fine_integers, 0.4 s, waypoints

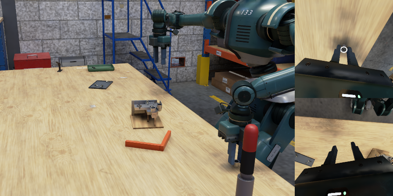R 340 -281 943, -2 2 -100, -29 96 3, 44. L 362 421 785, 0 0 -100, -100 0 0, 21. Base. Camera 911 1180 1267, -31 -90 -31, -95 33 1
34022,-28097,94324,4604,-30864,-396,4388,36197,42145,78550,22173,-22237,-1,2067,0,0,0

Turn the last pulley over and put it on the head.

35521,-24024,95051,816,-28959,-3332,4386,36735,38623,84023,22215,-20101,14,0,-1,-23,1
